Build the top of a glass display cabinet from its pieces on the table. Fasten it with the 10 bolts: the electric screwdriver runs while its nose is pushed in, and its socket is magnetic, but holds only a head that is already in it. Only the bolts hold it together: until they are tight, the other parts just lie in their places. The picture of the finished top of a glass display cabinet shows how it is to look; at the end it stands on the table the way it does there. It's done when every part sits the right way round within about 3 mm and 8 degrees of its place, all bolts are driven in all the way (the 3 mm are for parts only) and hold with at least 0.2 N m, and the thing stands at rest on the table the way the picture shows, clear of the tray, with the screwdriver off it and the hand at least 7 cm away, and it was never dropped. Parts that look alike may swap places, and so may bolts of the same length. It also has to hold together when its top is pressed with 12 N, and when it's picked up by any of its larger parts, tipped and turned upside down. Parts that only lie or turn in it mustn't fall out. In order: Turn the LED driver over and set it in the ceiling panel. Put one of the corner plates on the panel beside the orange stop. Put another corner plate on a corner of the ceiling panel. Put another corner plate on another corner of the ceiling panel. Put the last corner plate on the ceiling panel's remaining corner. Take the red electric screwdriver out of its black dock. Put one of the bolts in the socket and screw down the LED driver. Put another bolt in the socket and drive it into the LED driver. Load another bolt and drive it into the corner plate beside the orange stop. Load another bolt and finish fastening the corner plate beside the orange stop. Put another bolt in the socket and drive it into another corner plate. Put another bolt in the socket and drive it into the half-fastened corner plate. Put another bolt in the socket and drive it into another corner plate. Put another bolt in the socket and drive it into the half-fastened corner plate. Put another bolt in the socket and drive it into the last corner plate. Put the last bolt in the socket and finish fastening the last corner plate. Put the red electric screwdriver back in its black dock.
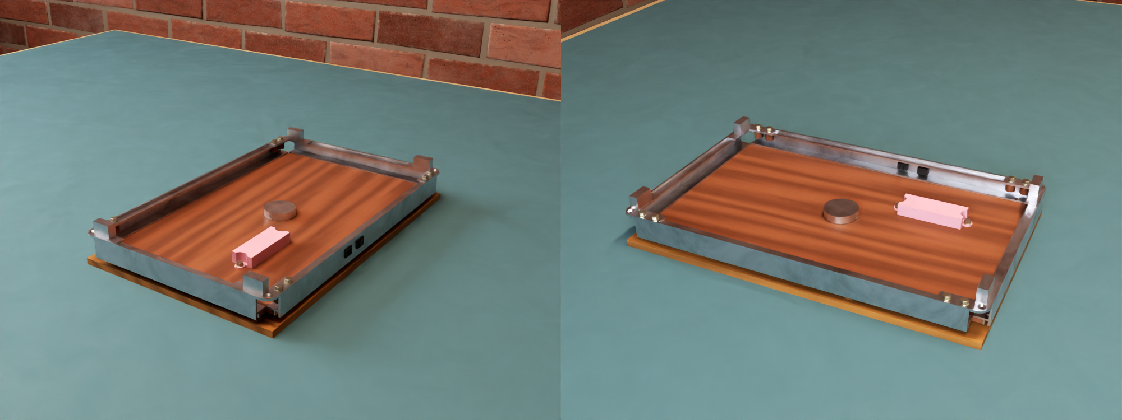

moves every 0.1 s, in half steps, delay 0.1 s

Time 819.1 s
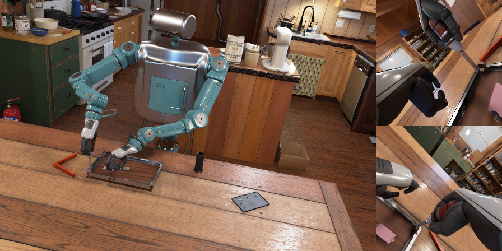C526 R418692555497600503483503401026t516524624i524565624m506565624e384648640 L445710545474591467559541570002t518466606i518440608m506457574e533669615

hold
R497510500
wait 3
R497508500
R497506503
R497502503
R497502500503500500500
R495502494507500499500
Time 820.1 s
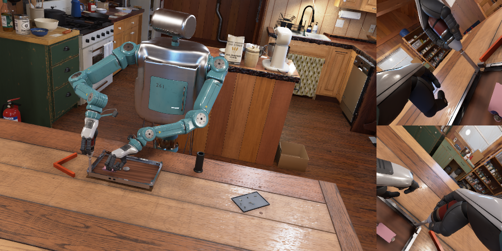C526 R418691555498600504483503401025t516525624i524566624m505565624e384648640 L445710545474591467559541570002t518466606i518440608m506457574e533669615

R494504484516500499500
R494506476523500498500
R493506471527500497500
R493506468527500497500
R493508471524500497500
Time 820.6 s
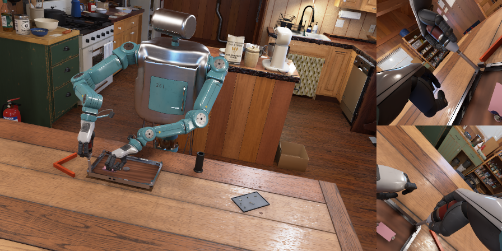C526 R417692549501597523484523404025t516525624i524566624m505565624e392644629 L445710545474591467559541570002t518466606i518440608m506457574e533669615

R493510474523500498500
R493510474520500498500t502533487
R494508478517500498500
R495506483513500499500
R496504487508500500500
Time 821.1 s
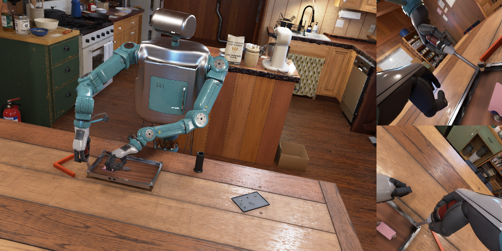C526 R416693545504592539485540409025t516525624i524566624m505565624e402639620 L445710545474591467559541570002t518466606i518440608m506457574e533669615

R498500491
R497496494
R497492497
R497488497
R501484499
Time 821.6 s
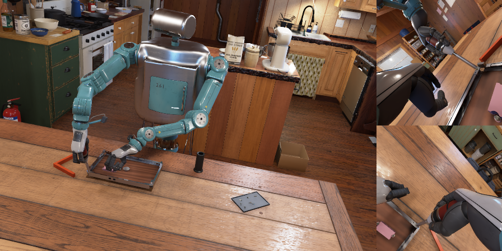C526 R415693543504591542485542411025t515525624i524566624m505565624e406637617 L445710545474591468559541570002t518466606i518440608m506457574e533669615

R501484499
hold
R500496500
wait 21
Ri498486496
hold
Rm501488496
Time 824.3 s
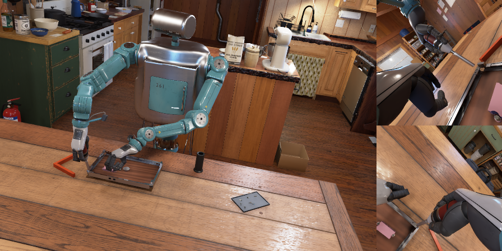C526 R415691543504591542485542410025t515525624i524566625m505565624e406636617 L445710545474591468559541570002t518466606i518440608m506457574e533669615

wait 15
Rt503533487
hold
Rm499487495
hold
hold
hold
hold
hold
hold
hold
Rt504533487
hold
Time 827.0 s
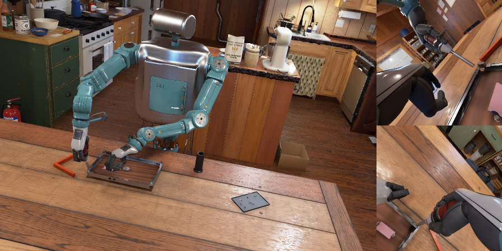C526 R415691543504591542485542410026t516525624i524566625m507566624e406636617 L445710545474591468559541570002t518466606i518440608m506457574e533669615

hold
hold
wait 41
Ri497487496
hold
hold
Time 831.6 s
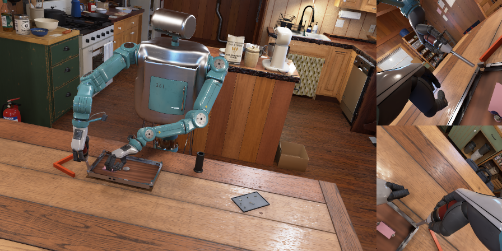C526 R415691543504591542485542410026t516525624i524566625m507565624e406636617 L445710545474591468559541570002t518466606i518440608m506457574e533669615

hold
Rt502534487
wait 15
Rm499487494
hold
hold
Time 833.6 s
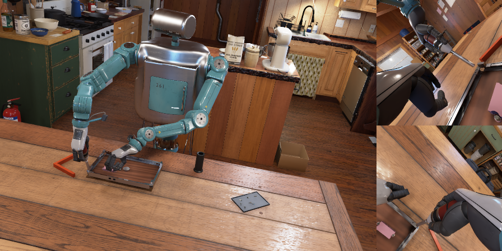C526 R415691543504591542485542410026t516525624i523566625m506565624e406636617 L445710545474591468559541570002t518466606i518440608m506457574e533669615

hold
Rt502533487
hold
hold
hold
Rt501533487
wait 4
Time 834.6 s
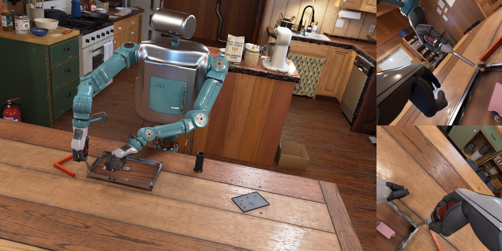C526 R415691543504591542485542410026t515525624i523566625m506565624e406636617 L445710545474591468559541570002t518466606i518440608m506457574e533669615

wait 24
R507480502 L507486502500498500500e515502492
R518456505497496500500 L517470501501496501500t500499500i500501500e530500486
R538442512496490498500 L538466501501488504500t500495500i501505500e548502484
R557442516494484497500 L557472500503480506500e557508492
R575448524492478497500 L576486501505474509500i500505500
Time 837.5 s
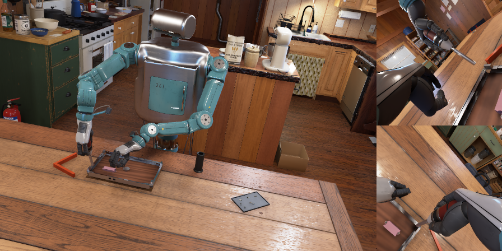C526 R423681545502592539491539408026t515525624i523566625m506565624e403635618 L452704545475591466551542575000t518462606i519444608m506457574e542670613

R588454529489474497500 L592496500508468509500i500505500
R595458533489472497500e494502503 L601498498508462509500
R596458535490472495500 L602496494507460510500t500497500
R593460534490470495500 L604494492508458512500t500496500
R595460533490470495500 L602492494508458512500t500499500e541518533
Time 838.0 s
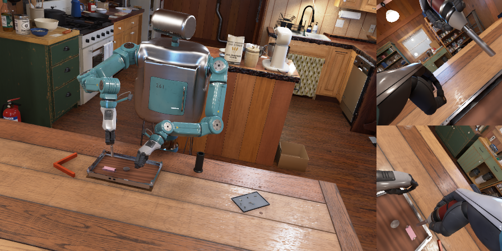C526 R444671552496595530513530406025t515525624i523566625m506565624e402636618 L475702544477591465524540588000t518460607i519448609m506457574e554677620

R595458533490472495500i499487496 L601488495507456510500t500499499i501504498m500500499
R593458534489472497500 L599482494507456510500t500497498i501505497m500500497
R592458536488470495500 L599482494507456510500i501505497
R594456536489470494500 L599484494508456512500m500500497e523508520
R596454537490472495500 L602488494509456510500m500500497e513510523
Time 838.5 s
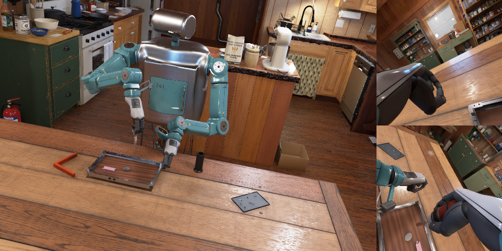C526 R469660561493598518539519410025t515525624i524566625m506565624e407635616 L502698543481591462483535592000t517460606i519449608m506457572e562681628

R592454539489472497500 L604492495508456509500m501500497
R589454538489474497500 L602496497508456509500m501500497
R586452535489474497500t503533487 L601500498507458510500m500500497
R580456535490476495500 L600506501507460510500m500500497
R572458535492478497500 L600510504508460509500e519502512
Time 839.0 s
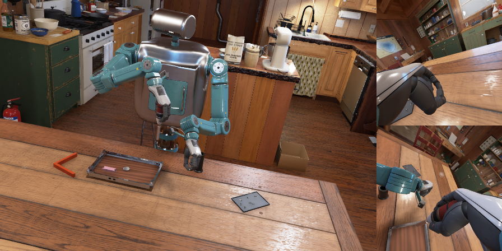C526 R495648571493600506562508422025t515525624i524566625m506565624e421630610 L531697542486592463443524579000t517460606i519449608m506456566e567684635

R559464530493482498500 L600512506507460507500m500499498
R550468525493484498500 L600514509505462509500
R532480517 L599522511505464509500
R512490508499496499500 L594524509507466507500
L593530510505468506500e523500514
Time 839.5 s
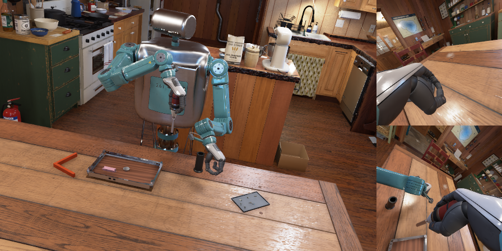C526 R506641577494600500571504429025t515525624i524566625m506565624e428627608 L558702544491593464418514556000t517460606i519449608m506455564e572684639

R499498499 L590534513504470507500
L591540517504472507500
L591542517505474506500
L588546517504474504500
L584544516503476506500e522496515
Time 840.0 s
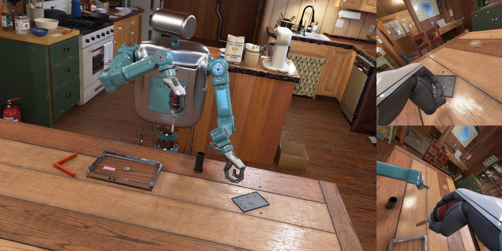C526 R506641577494600500571504429025t515525624i524566625m506565624e428627608 L580711548494594466407507536000t517460606i519449608m506455564e577684643

L577542517503480506500
L570538515503482503500
L557536513503484503500
L546528509503486503500
L529518506
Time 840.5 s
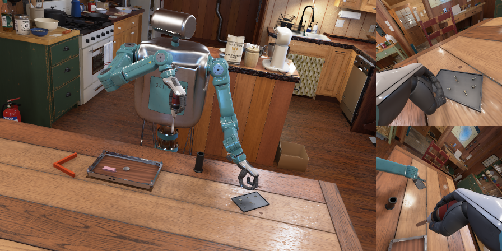C526 R505641576494600500571504429025t515525624i524566625m506565624e428627608 L599722552495594468402501519000t517460606i519449608m506455564e581684646

L513508502
Rt504533487
hold
hold
hold
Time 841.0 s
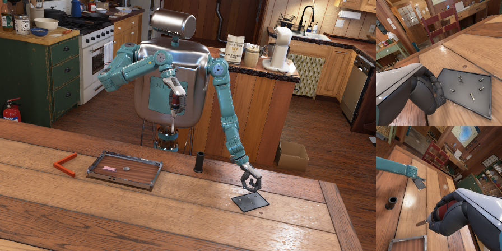C526 R505641576494600500571504429025t516525624i524566625m506565624e428627608 L601723552496595468402501518000t517460606i519449608m506455564e581684646

hold
hold
hold
hold
hold
hold
hold
hold
hold
hold
hold
hold
hold
Ri497487496
hold
Rt502533487
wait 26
Ri499487496
Rt502533487
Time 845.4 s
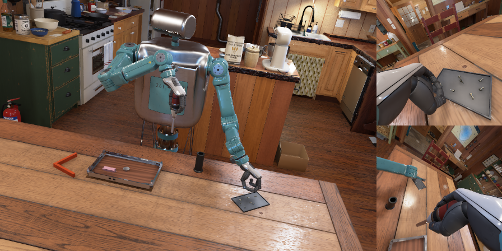C526 R505641576494600500571504429025t516525624i523566625m506565624e428627608 L601723552496595468402501518000t517460606i519449608m506455564e581684646

hold
hold
hold
L500500497500504500500
L500502492500510500500
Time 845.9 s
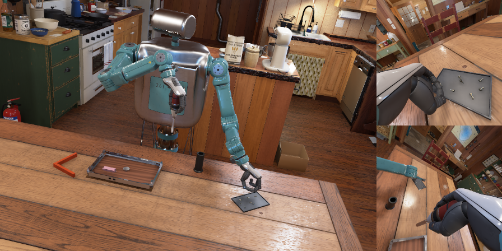C526 R505641576494600500571504429025t516525624i524566625m506565624e428627608 L601723552495595468402501518000t517460606i519449608m506455564e581684646

L499506490500512500500
L499506490500512500500
L501504489499514501500
L500506492500512500500
L500508492500510500500
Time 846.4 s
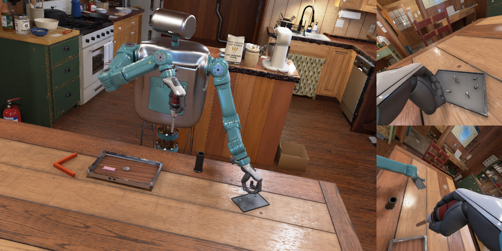C526 R505641576494600500571504429025t516525624i524566625m506565624e428627608 L601725549492595469405501530000t517460606i519449608m506455564e584682646

L499508493500510500500
L499506496500508500500
L500508497500506500500
L501508499
L501506499
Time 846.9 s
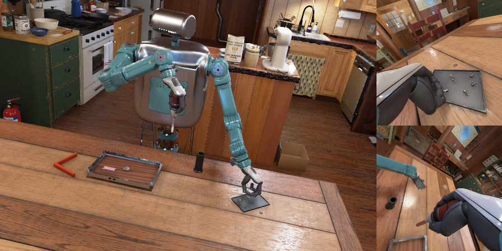C526 R505641576494600500571504429025t516525624i524566625m506565624e428627608 L601727548490595469407501536000t517460606i519449608m506455564e585682646

L500504500
L500504500
hold
L500502500
Rm500488495 L499502499
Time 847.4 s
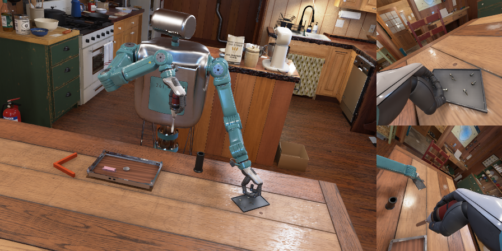C526 R505641576494600500571504429025t516525624i524566625m506565624e428627608 L601728548490595469407501536000t517460606i519449608m506455564e585682646

L499504499
L500504500
L500500500
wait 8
L499500499
L495498491
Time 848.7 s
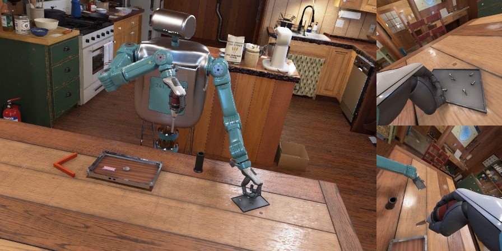C526 R505641576494600500571504429025t516525624i524566625m507566624e428627608 L601728547490595469407501536000t517460606i519449608m506455564e585682646

L492498485
Rt503534487 L491498481
L492500483
L494500484
L495500488
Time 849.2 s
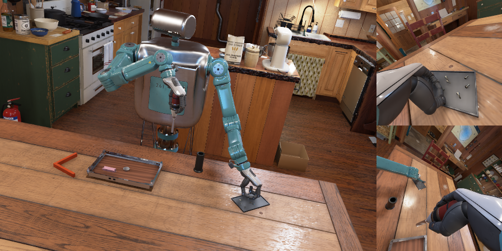C526 R505641576494600500571504429025t516525624i524566625m507566624e428627608 L599728543490595469407501536000t517460606i519449608m506455564e583682641

Rm499487495 L497500494
L501492504t500498498i500502498m500500501
L505482512t500502499i499497499m500501505
L508478517499502501500t500505500i499493500m500501507
L506482522501502504500t500506501i499492501m500500504
